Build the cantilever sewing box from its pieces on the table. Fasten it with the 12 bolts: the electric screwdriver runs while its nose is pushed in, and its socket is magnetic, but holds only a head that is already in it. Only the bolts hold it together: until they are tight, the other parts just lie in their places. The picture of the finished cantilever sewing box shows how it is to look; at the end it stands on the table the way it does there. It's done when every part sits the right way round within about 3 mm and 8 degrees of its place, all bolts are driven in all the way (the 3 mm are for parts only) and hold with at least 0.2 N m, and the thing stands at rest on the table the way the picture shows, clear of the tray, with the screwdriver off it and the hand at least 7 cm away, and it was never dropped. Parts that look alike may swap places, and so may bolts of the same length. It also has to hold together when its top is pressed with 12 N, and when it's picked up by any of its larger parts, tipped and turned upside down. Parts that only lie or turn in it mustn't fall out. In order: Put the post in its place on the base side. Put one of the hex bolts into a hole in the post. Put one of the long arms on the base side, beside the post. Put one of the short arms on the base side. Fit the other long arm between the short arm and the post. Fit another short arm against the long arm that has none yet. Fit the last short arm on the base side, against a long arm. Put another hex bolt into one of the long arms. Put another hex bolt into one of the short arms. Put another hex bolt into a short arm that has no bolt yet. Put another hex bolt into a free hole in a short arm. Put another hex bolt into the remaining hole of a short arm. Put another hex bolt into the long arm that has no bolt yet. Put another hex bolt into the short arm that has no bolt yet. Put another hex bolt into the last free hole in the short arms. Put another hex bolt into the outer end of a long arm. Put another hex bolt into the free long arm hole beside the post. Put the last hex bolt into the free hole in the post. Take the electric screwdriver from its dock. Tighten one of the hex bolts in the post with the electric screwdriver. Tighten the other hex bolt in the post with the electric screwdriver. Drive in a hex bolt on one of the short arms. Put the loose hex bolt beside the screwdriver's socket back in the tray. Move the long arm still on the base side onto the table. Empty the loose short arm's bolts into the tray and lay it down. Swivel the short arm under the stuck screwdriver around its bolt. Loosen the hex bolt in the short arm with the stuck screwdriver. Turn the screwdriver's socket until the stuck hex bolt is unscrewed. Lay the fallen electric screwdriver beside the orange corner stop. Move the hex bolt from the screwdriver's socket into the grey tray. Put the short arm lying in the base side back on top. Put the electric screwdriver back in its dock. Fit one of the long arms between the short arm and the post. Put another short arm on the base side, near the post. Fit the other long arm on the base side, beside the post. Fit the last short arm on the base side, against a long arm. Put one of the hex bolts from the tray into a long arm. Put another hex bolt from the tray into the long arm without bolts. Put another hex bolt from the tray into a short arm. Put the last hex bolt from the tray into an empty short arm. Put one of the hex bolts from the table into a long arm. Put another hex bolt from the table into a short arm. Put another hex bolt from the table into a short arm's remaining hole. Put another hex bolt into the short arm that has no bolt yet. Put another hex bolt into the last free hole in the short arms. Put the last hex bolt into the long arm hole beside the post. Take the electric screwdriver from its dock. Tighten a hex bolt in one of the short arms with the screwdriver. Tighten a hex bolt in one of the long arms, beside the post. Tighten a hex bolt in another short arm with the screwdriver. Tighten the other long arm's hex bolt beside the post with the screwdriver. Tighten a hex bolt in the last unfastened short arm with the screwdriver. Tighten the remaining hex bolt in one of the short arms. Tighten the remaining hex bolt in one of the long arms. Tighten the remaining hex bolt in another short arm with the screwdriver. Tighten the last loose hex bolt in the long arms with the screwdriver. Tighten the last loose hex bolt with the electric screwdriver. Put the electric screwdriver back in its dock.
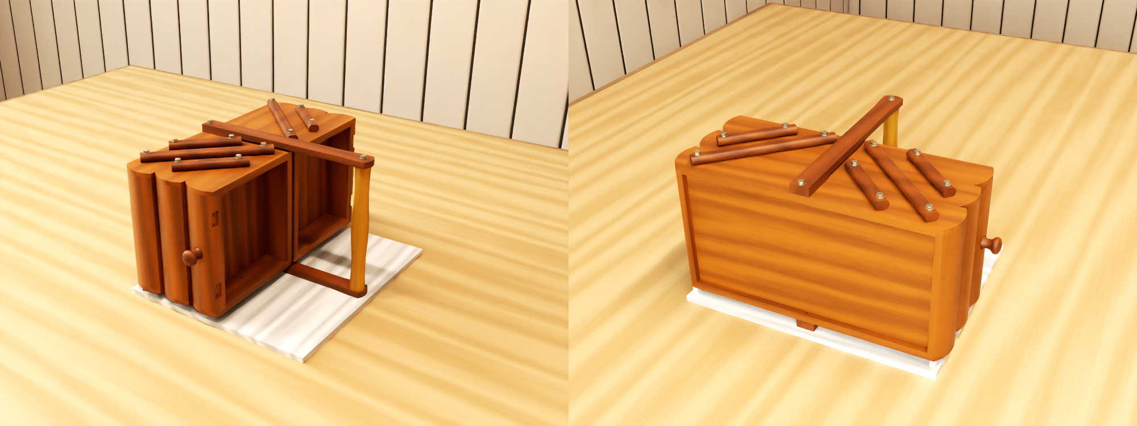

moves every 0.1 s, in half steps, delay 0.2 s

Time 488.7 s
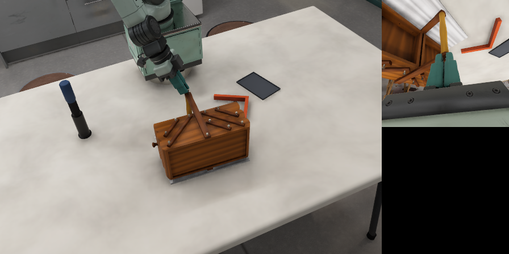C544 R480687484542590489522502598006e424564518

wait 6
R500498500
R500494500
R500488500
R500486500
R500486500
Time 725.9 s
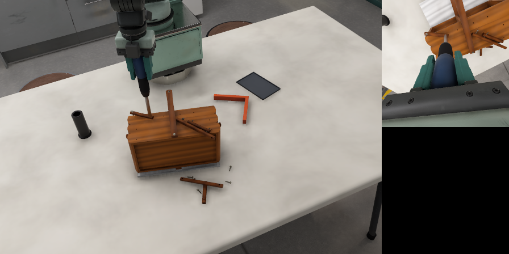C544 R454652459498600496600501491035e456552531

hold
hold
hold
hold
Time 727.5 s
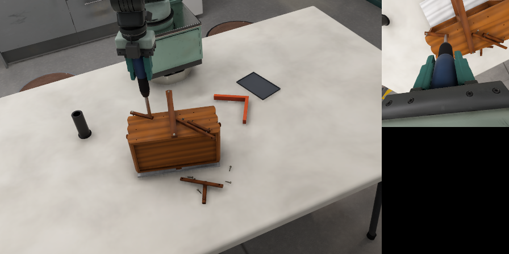C544 R453652459498600496600502491035e456552532

R507518502
hold
hold
hold
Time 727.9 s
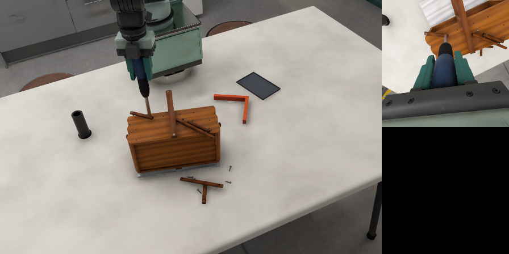C544 R453652459498600496600502491035e456552531

hold
hold
hold
hold
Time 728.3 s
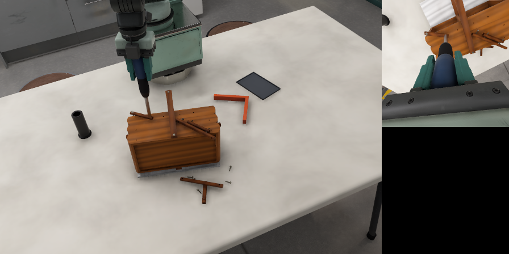C544 R453652459498600496600502491035e456552531

hold
hold
hold
hold
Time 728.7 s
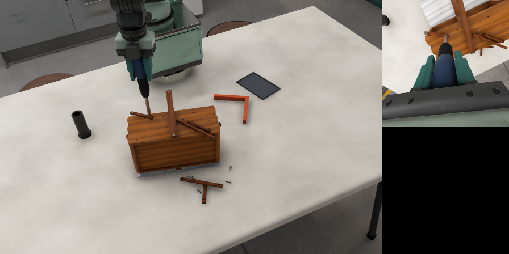C544 R453653459498600496600502491035e456552531

hold
hold
hold
R506518503
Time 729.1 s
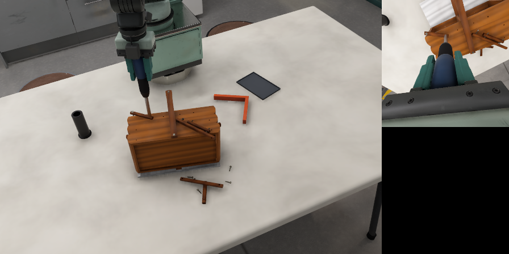C544 R453653459498600496600502491035e456552531

hold
hold
hold
hold
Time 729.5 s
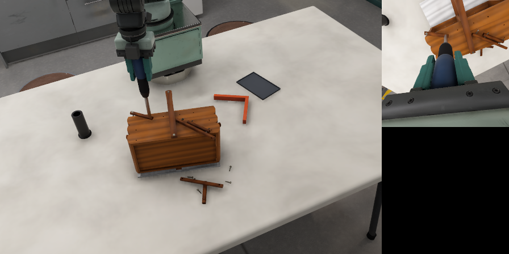C544 R453653459498600496600501491035e456552531

hold
hold
hold
R508516503
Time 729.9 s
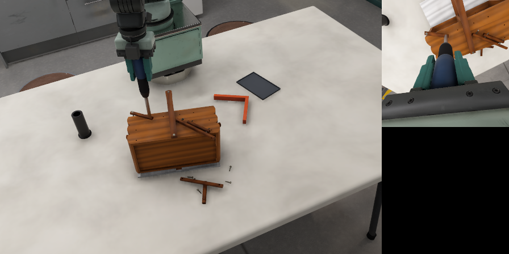C544 R453653459498600496600502491035e456552531

hold
hold
hold
hold
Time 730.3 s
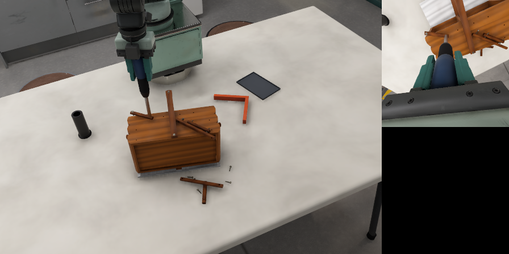C544 R453653459498600496600502491035e456552531

hold
hold
hold
R506518503
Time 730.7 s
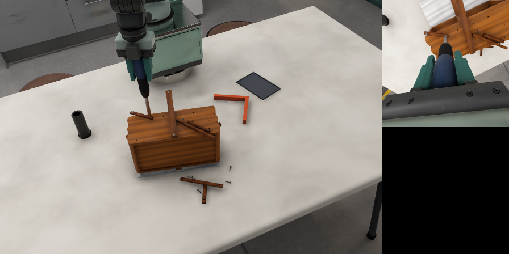C544 R453653459498600496600502491035e456552531

hold
R508518503
R508518503
hold
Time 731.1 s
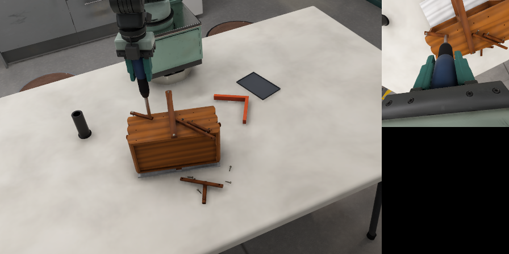C544 R453653459498600496600501491035e456552531

hold
hold
hold
hold
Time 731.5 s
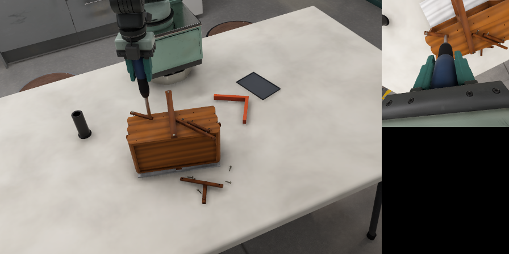C544 R453653459498600496600502491035e456552531

hold
hold
hold
hold
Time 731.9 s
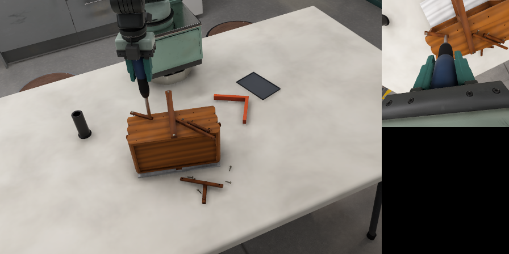C544 R453653459498600496600502491035e456552531

hold
hold
hold
hold
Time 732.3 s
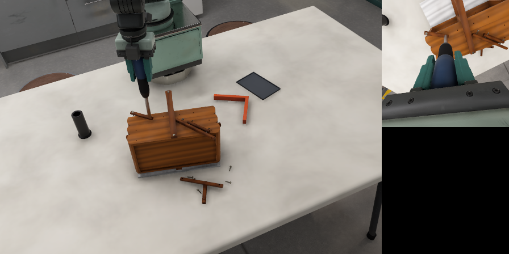C544 R453653459498600496600502491035e456552531

hold
hold
hold
hold
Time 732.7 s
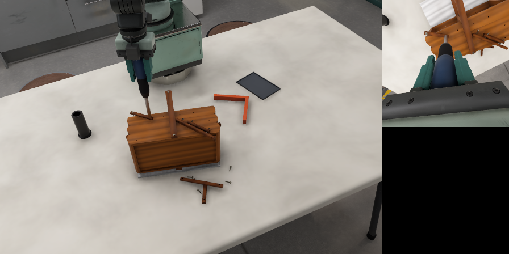C544 R453653459498600496600502491035e456552531

hold
hold
R506516503503500506500
R504514502
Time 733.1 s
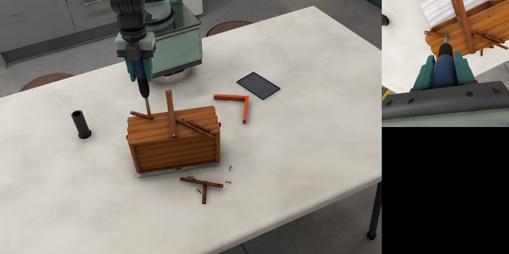C544 R453653459498600496600502491035e456552531

R504512502503500503500
R501510501
R501508501503498503500
R499506501501498501500
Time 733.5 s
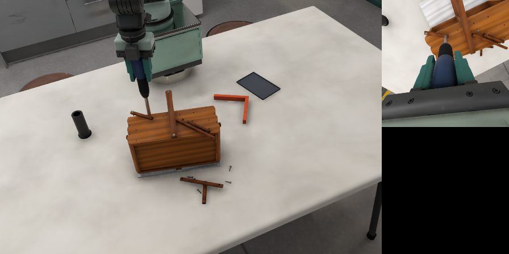C544 R453654459499600496600500490035e455552531

R497504500501500501500
R497502500501500501500
R497500500501500501500
R497500500500500500500
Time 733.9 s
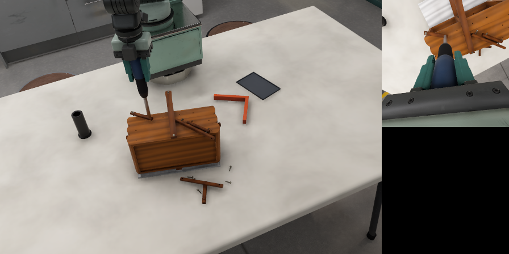C544 R452653459503600496600497491034e454552531

R497500500500500500500
R496498498
R496498498500500500500
hold
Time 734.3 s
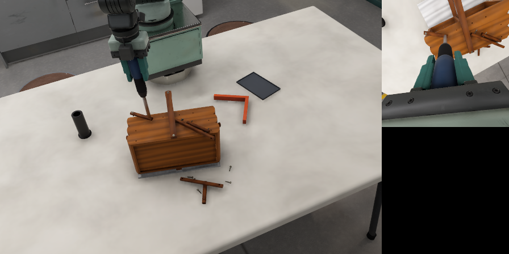C544 R451653459505600496599495491034e453552531

R497496500
hold
hold
hold
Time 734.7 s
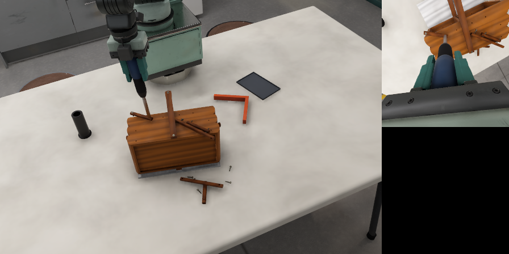C544 R450653459506600496599494491034e453552531

hold
hold
hold
hold
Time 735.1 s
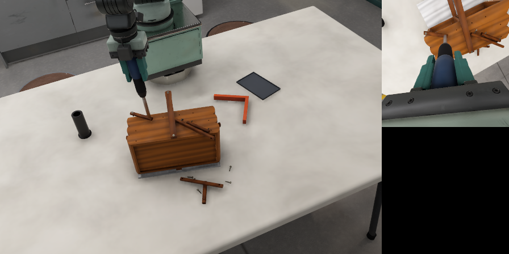C544 R450653459506600496599493491034e453552530

hold
hold
hold
hold
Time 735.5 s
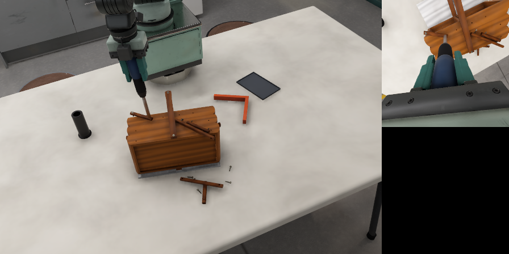C544 R450653459506600496599493491034e453552531

R500496500
hold
R500496500500500503500
hold
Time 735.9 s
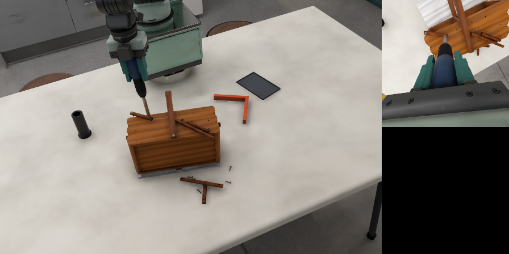C544 R450653459506600496599494491034e453552531

hold
hold
hold
hold
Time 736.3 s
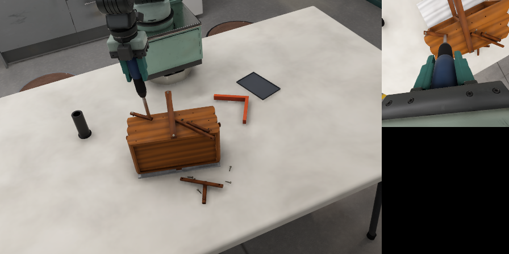C544 R450653459506600496599494491034e453552531

hold
hold
hold
hold
